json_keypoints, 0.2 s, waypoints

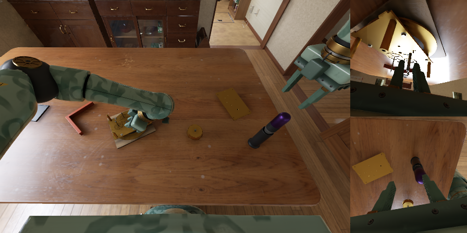R 436 -345 249, 0 0 -100, -97 -25 0, 56. L 465 186 65, 16 69 -71, -98 22 -1, 18. Base. Head 0 55. Camera 167 0 533, 57 0 -82, 0 -100 0
{"right": {"points": [436.0, -345.3, 369.3, 472.7, -335.2, 249.3, 398.8, -354.3, 249.3]}, "left": {"points": [446.3, 103.1, 149.4, 446.6, 190.0, 64.5, 483.7, 181.7, 64.7]}, "base": [0.0, 0.0, 0.000], "head": [-0.001, 0.961]}

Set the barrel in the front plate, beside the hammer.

{"right": {"points": [436.2, -345.2, 369.0, 473.0, -335.1, 249.0, 399.0, -354.1, 249.1]}, "left": {"points": [445.2, 99.8, 155.6, 445.5, 186.6, 70.7, 482.5, 178.4, 70.9]}, "base": [0.0, -0.1, 0.000]}
